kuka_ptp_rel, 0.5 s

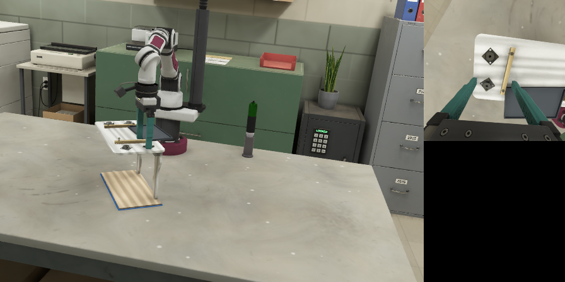R joints -7 45 58 -27 93 -147, 508 64 208, -1 0 -100, -81 -59 1, 80. Camera 1778 473 669, -94 -15 -32, -19 98 9

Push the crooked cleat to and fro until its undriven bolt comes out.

PTP_REL {A1 0.09, A2 -0.20, A3 -2.82, A4 -1.62, A5 3.97, A6 16.14}
